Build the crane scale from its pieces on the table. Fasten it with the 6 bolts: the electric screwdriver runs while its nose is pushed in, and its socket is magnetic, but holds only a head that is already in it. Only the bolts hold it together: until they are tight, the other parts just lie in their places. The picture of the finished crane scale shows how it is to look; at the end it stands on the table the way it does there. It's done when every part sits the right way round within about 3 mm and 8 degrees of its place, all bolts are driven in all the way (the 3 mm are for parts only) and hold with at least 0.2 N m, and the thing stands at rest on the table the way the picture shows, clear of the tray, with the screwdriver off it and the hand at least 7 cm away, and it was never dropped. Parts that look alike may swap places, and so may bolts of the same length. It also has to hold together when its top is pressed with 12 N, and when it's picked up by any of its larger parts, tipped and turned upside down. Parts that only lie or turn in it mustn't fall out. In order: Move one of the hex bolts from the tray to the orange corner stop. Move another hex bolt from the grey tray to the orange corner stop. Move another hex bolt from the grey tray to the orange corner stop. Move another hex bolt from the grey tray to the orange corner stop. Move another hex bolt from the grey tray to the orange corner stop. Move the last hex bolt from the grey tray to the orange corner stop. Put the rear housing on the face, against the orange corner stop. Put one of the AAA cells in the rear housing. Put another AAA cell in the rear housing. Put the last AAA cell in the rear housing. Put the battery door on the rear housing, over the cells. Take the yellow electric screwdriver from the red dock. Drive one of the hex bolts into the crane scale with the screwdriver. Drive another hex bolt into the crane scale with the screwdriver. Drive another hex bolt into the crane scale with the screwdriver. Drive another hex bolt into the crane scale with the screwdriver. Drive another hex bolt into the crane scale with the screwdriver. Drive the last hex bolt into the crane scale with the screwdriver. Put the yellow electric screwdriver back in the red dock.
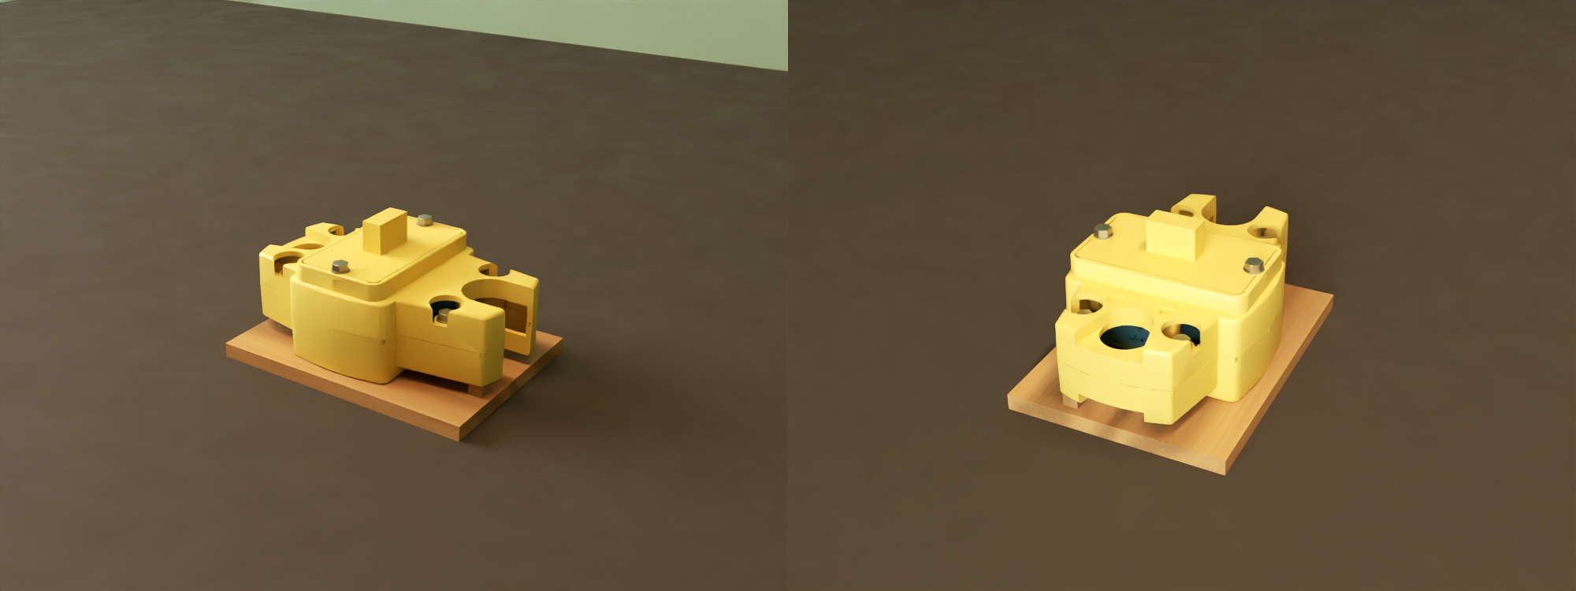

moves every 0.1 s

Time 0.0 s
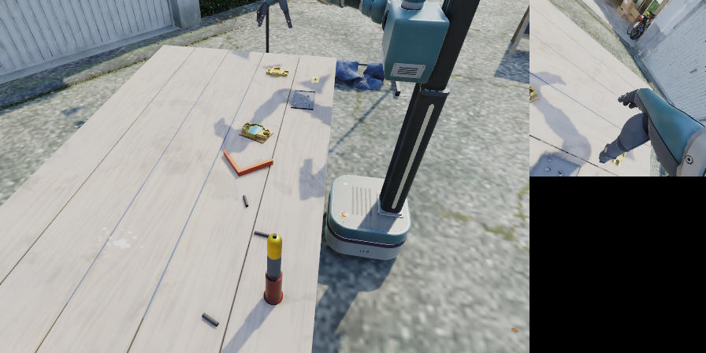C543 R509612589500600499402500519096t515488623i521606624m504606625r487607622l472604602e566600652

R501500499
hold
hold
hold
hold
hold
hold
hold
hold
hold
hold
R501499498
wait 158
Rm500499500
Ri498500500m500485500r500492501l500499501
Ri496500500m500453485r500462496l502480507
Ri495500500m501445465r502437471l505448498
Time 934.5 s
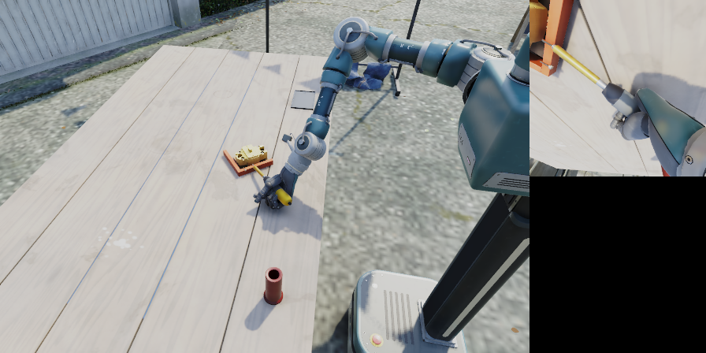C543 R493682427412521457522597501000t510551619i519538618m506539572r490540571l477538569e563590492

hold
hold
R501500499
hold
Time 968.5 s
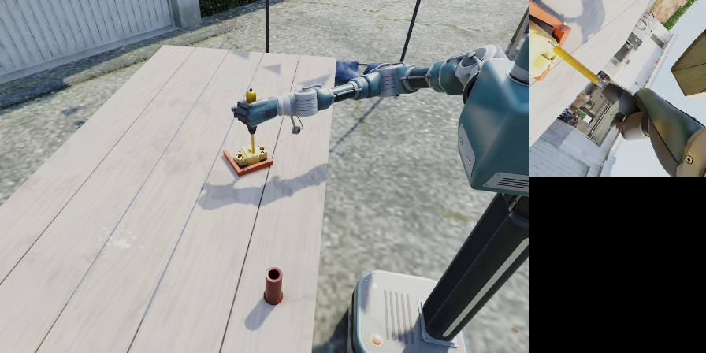C543 R476640483415506553447509415000t510551619i519538618m506539572r490540571l478538568e604631511

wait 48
R501500498
R501502498
R501503498
R501504499
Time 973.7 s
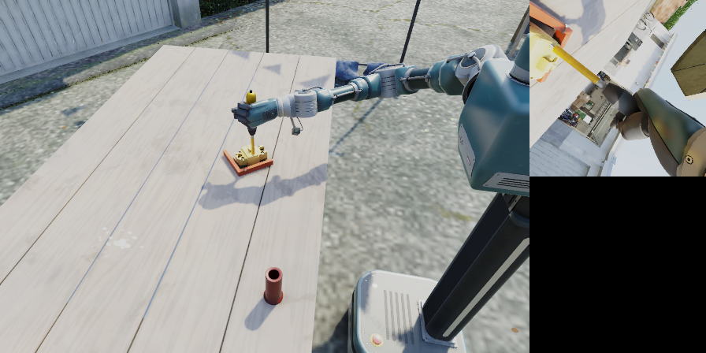C543 R476641482415506553448509415000t510551619i519538618m506539572r490540571l478538568e604631511

R501504499
R501505499500500499500
R501506498
R501506498
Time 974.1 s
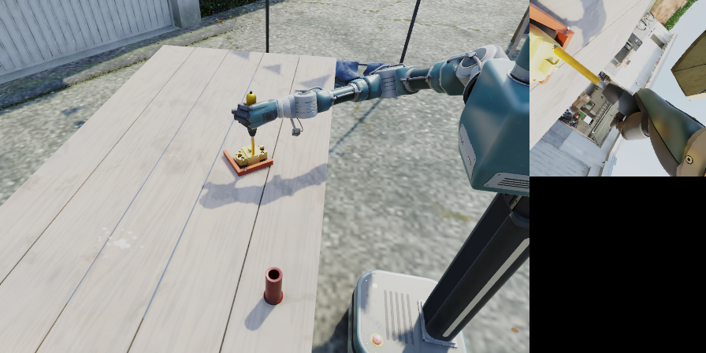C543 R476642482415506553448509415000t510551619i519538618m506539572r490540571l478538568e604632510

R501507499
R501508499
R501508499
R501508499
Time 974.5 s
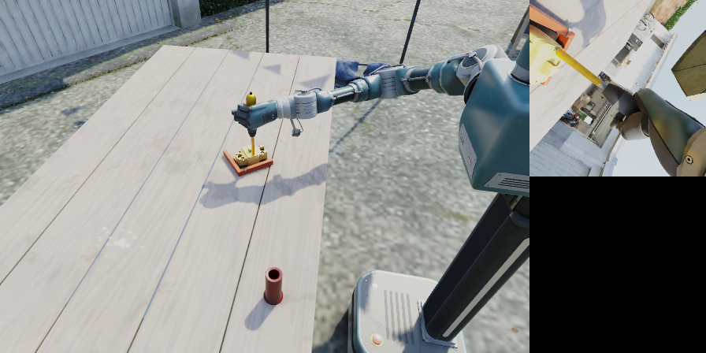C543 R476643482415507553448509415000t510551619i519537618m506539572r490540571l477538568e604632510

R501508499
R501509499
hold
R502509498
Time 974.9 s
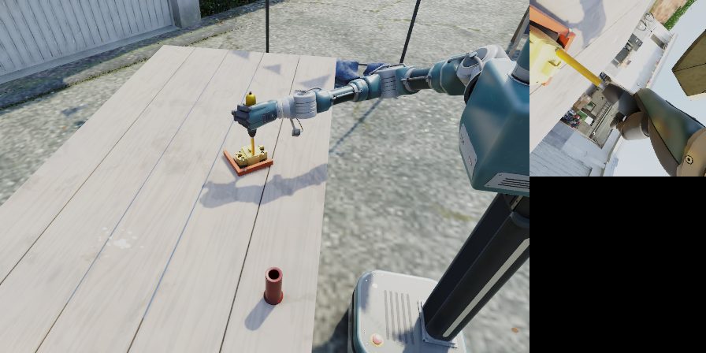C543 R476643482415508553448509415000t510551619i519537618m506539572r490540571l477538568e603632510

R502510498
hold
R501510498
R501510498
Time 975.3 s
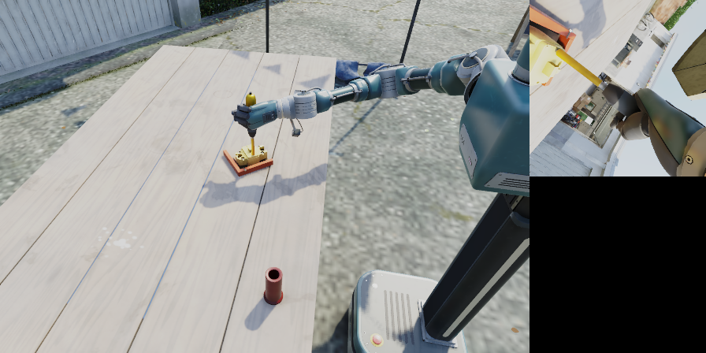C543 R476644482415508553448509415000t509551619i519537618m506539572r490540571l477538568e603632510

hold
R502510498
R502511498
R501511498
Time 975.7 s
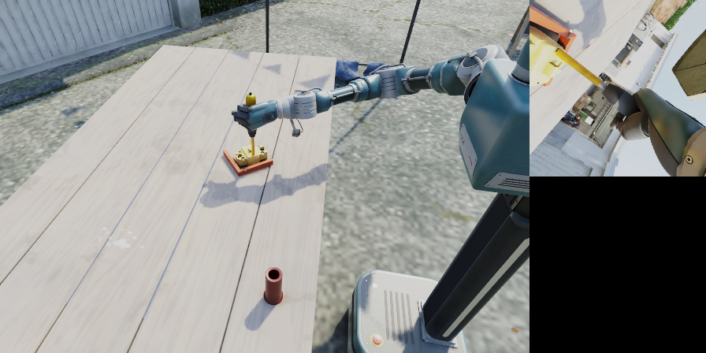C543 R476644482415508553448509415000t509551619i519537618m506539572r490540571l477538568e603632510

hold
hold
hold
hold
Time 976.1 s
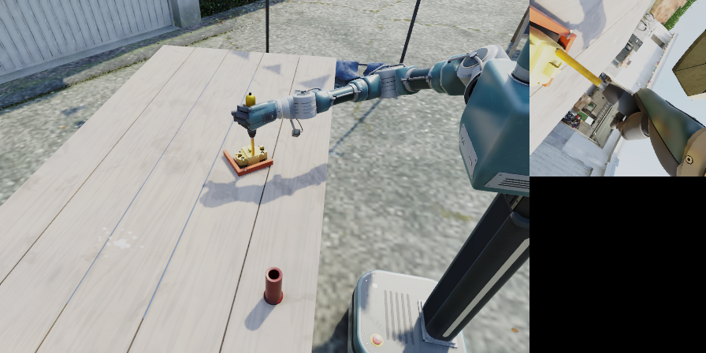C543 R476644482416508553448509415000t509551619i520537618m506539572r490540571l477538568e603632510

hold
hold
hold
hold
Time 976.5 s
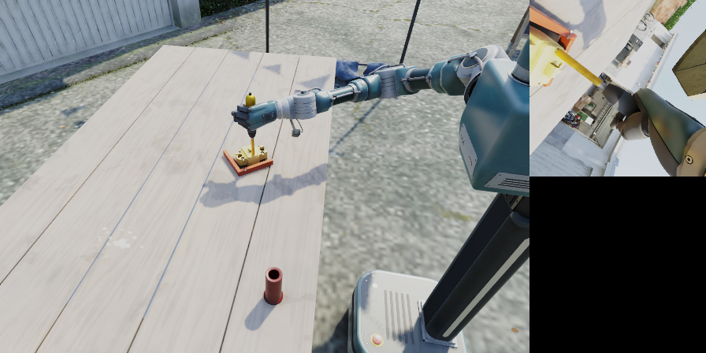C543 R476644482416508553448509415000t509551619i520537618m506539572r490540571l477538568e603632510

hold
hold
hold
hold
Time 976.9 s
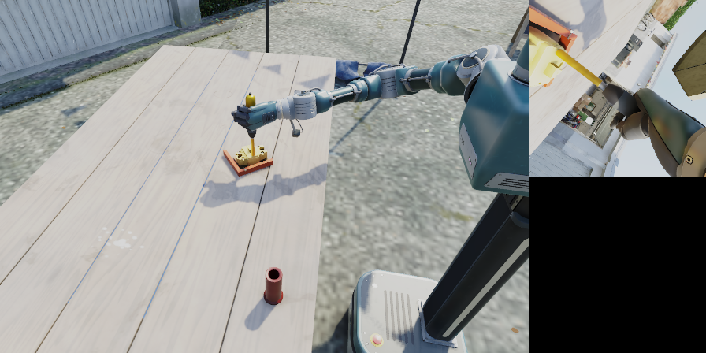C543 R476644482416508553448509415000t509551619i520537618m506539572r490540571l477538568e603632510

hold
hold
hold
hold
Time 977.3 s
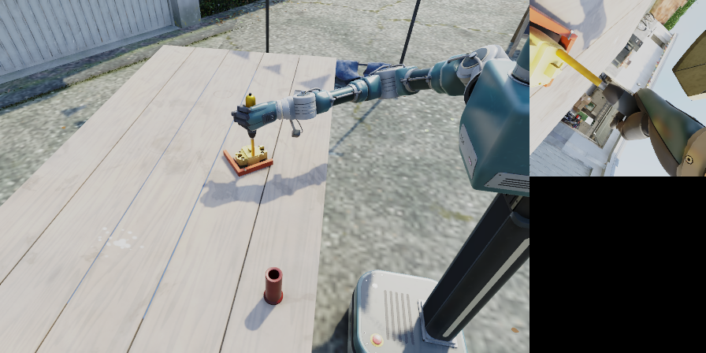C543 R476644482416508553448509415000t509551619i520537618m506539572r490540571l477538568e603632510

R502509498
hold
hold
hold
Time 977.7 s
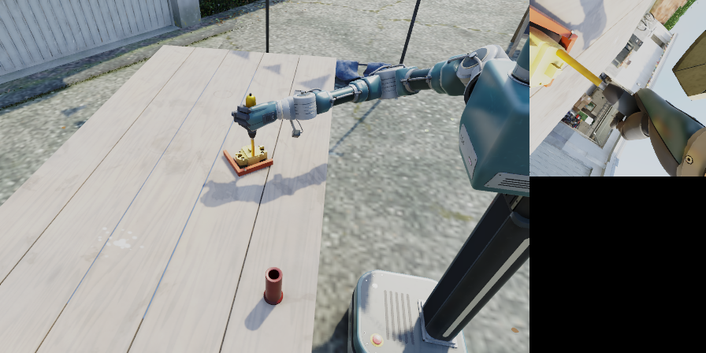C543 R476644483415508553448509415000t510551619i520537618m506539572r490540571l477538568e603632510

hold
Rm501500496
hold
R501508497
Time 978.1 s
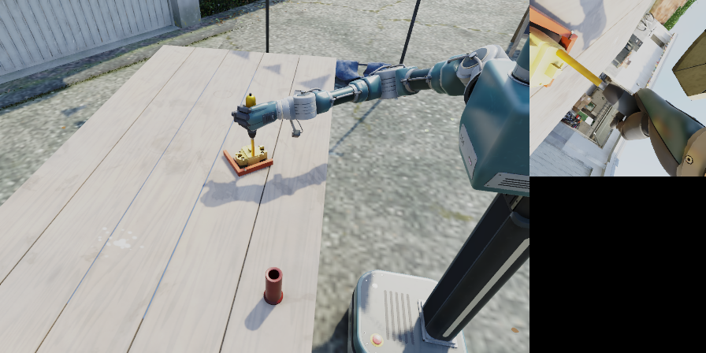C543 R476644483415508553448509415000t510551619i519537618m506539572r490540571l477538568e603632510

hold
hold
hold
hold
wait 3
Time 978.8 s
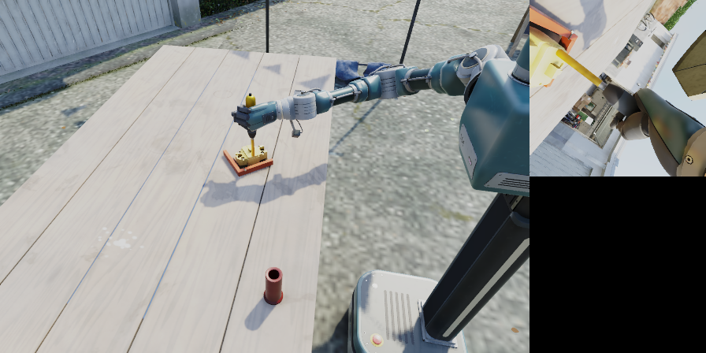C543 R476644482416508553448509415000t510551619i519537618m506539572r490540571l477538568e603632510

hold
hold
hold
hold
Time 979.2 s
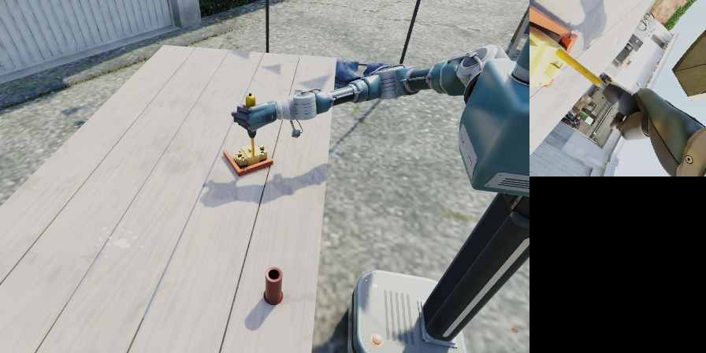C543 R476644482416508553448509415000t510551619i519537618m506539572r490540571l477538568e603632510

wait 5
R502507497502500502500
R503505496504500503500
R505504491507500505500
R507503485512500507500
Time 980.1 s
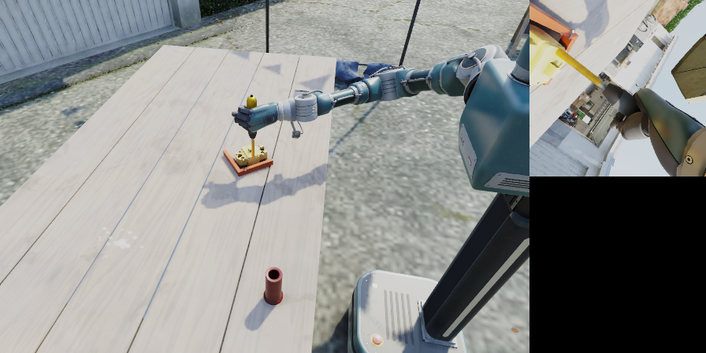C543 R476644481415503553448512416000t510551619i519537618m506539572r490540571l477538568e604634509

R510503481516500509500
R511504480517500510500e511527484
R511505480517500510500
R511506480517501510500
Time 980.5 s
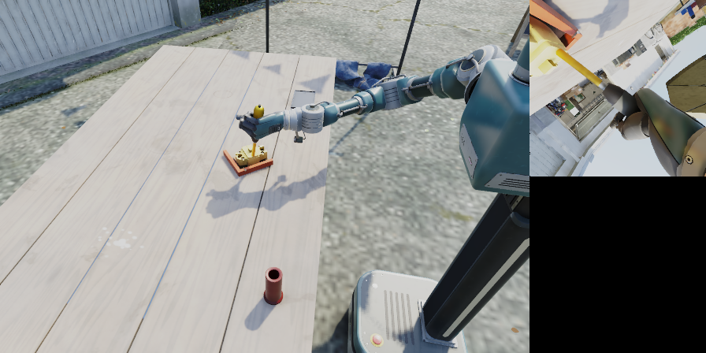C543 R480642473416483551446524419000t510551619i519537618m506539572r490540571l477538568e606640506

R510507481516500510500
R509509483515500509500
R508509486512500508500
R506508491509500506500
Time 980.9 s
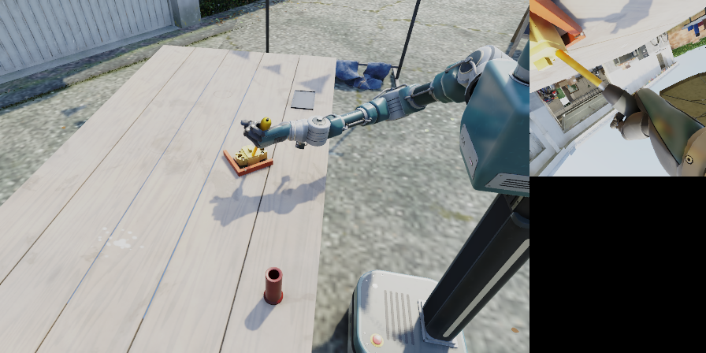C543 R484642466418466547443532424000t510551619i520537618m506539572r490540571l477538568e609647501

R503507495505500504500
R501507498503500503500
R500506500
hold
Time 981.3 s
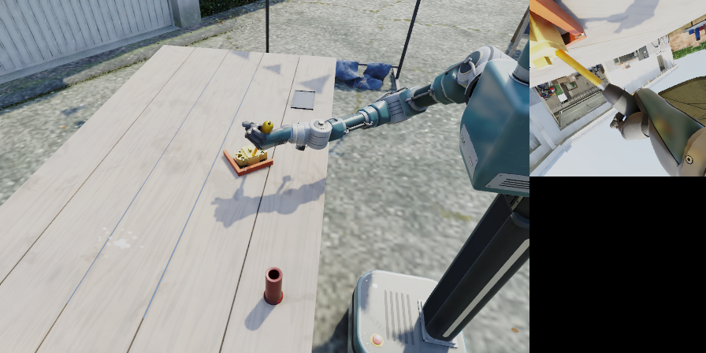C543 R485642465419463546443533425000t510551619i520537618m506539572r490540571l477538568e610649499

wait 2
R499505501
R500503500
R500501500
R500499500
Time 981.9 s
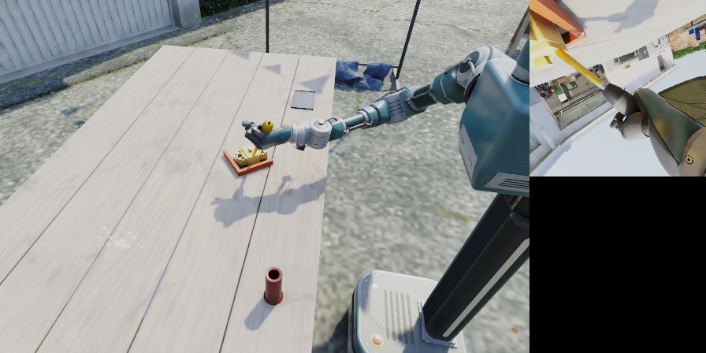C543 R485641465419463546443533425000t510551619i520537618m506539572r490540571l477538568e610649499

R501497500
R502496499
R502495498500500501500
R501494498
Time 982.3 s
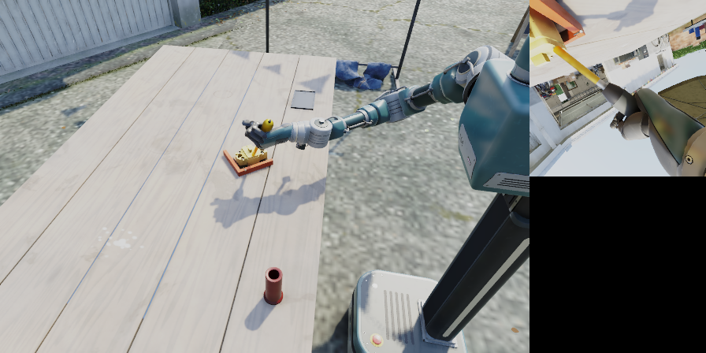C543 R485640465419463546442533425000t510551619i520537618m507540572r490540571l478538568e610648500

R501491498499500500500
R502490498498500499500
R501493499
hold
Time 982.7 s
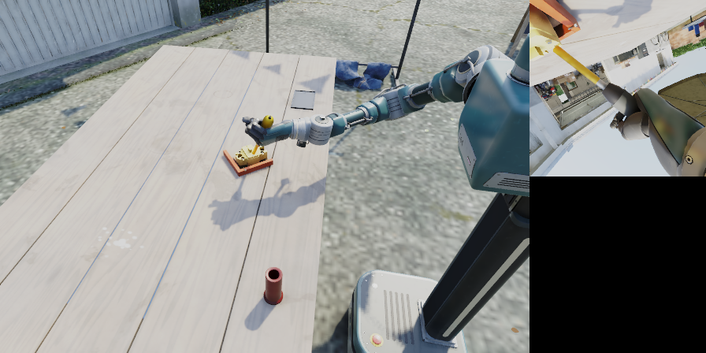C543 R485638465419465547443532425000t510551619i520537618m507540572r490540571l478538568e609647501

hold
hold
hold
hold
hold
hold
hold
hold
hold
hold
hold
hold
R501499499
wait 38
R501498498
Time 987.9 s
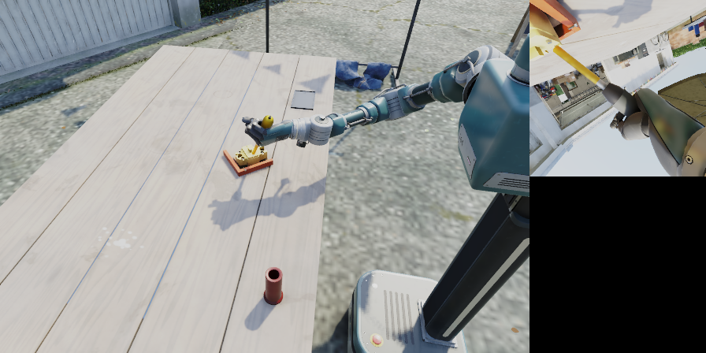C543 R485638465419464547443532425000t510551619i520537618m507540572r490540571l478538568e609647501

R500497497501499499500
R499495494503498498500
R497494489506496496500
R497496482509494495500
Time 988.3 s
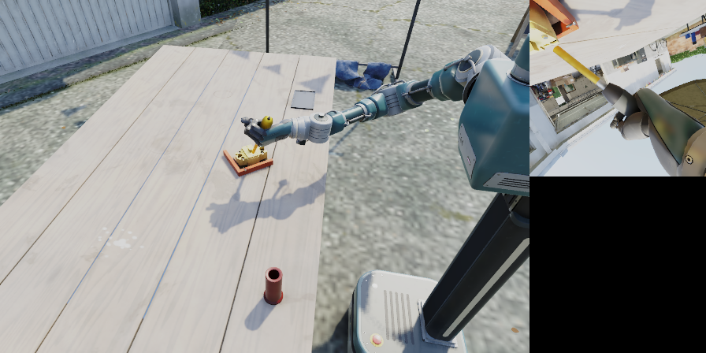C543 R484636462416464541446538425000t510551619i520537618m507540572r490540571l478538568e607644503

R496499477512491493500
R496503475514490492500
R495504477515490492500
R496507477515490492500
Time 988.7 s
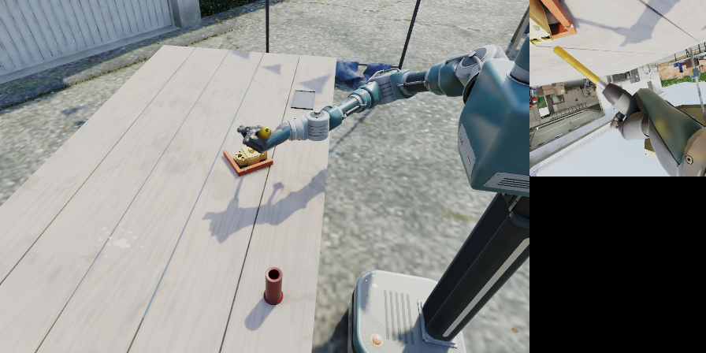C543 R482638452409466523461557428000t510551619i520537618m507540572r490540571l478538568e600634507

R497508477515490492500
R498510477515490492500
R499511477514490492500
R500513478514490492500
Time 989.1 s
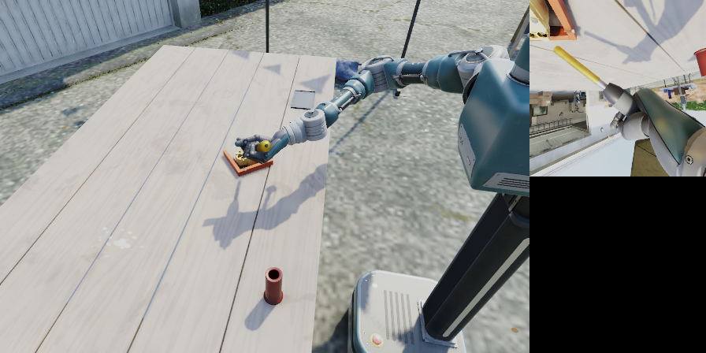C543 R481643442404473504476574437000t510551619i520537618m507540572r490540571l478538568e592624509

R501515478515490491500
R501517478515490491500
R501518479515490492500
R502520480515490492500
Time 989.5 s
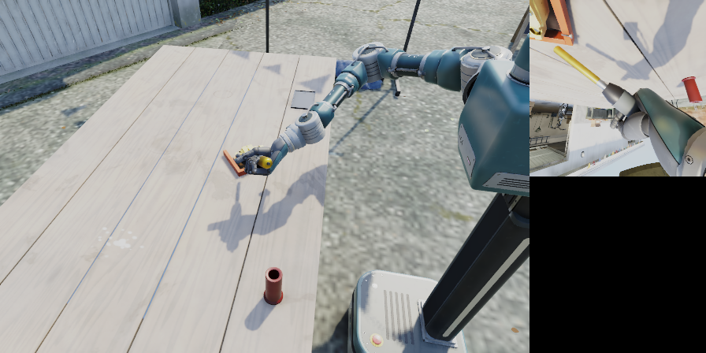C543 R481651434402484486492587452000t510551619i520537618m507540572r490540571l478538568e583613508

R505521482515490492500
R506522483515490491500
R508523485516490491500
R507523487516490492500
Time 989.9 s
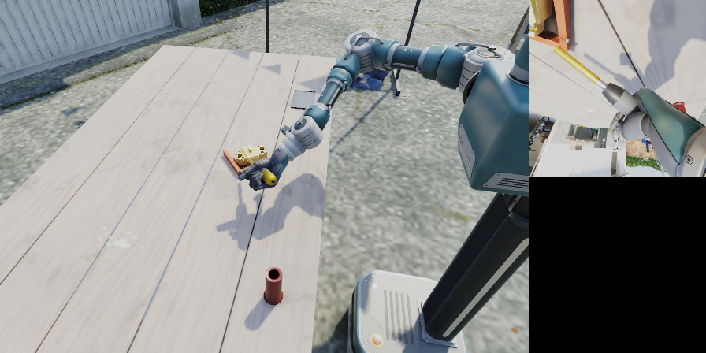C543 R483661427404498471507596471000t510551619i520537618m507540572r490540571l478538568e574603503

R507525488515491492500
R506526489515491492500
R507527489515491492500
R507527492513492493500
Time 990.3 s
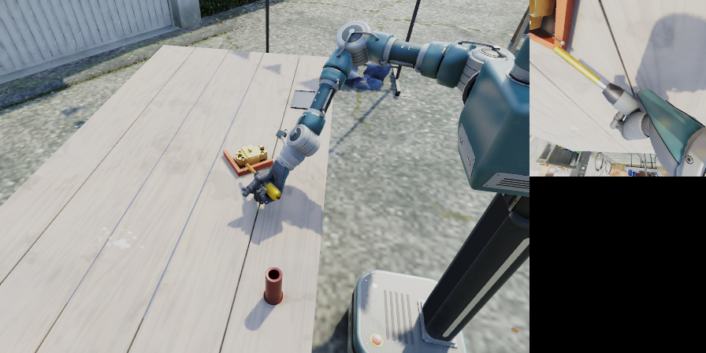C543 R485672422409514460519598493000t510551619i520537618m507540572r490540571l478538568e565594495

R506526494510494494500
R504521497507496496500
R503515497
R502508498
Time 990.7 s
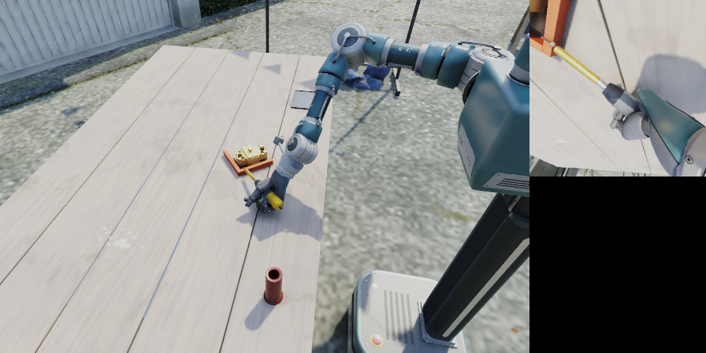C543 R487681421412521457522597501000t510551619i520537618m507540572r490540571l478538568e561593489

R502503498
R501500499501500499500
hold
hold
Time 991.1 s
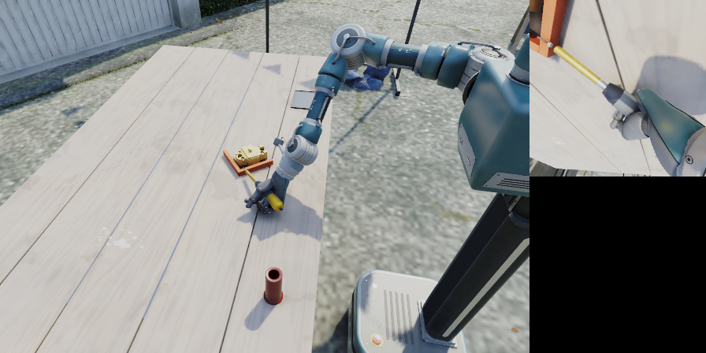C543 R487681421412521457523597501000t510551619i520537618m507540572r490540571l478538568e560593489

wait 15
R500499500
R499499501
R499499502
R500499501
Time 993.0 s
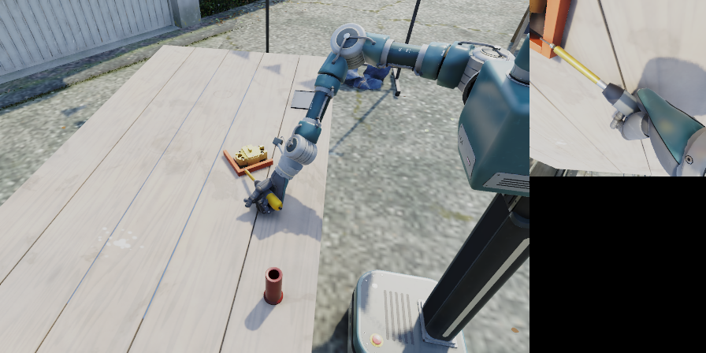C543 R486681422412521457523597501000t510551619i520537618m507540572r490540571l478538568e560593489

R500498501
hold
R501499500
R501500500
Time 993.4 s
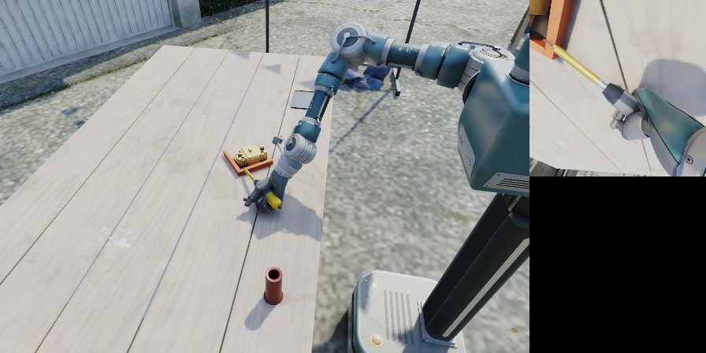C543 R486681423412521457523597502000t510551619i520537618m507540572r490540571l478538568e560593489

hold
R500499500
hold
hold
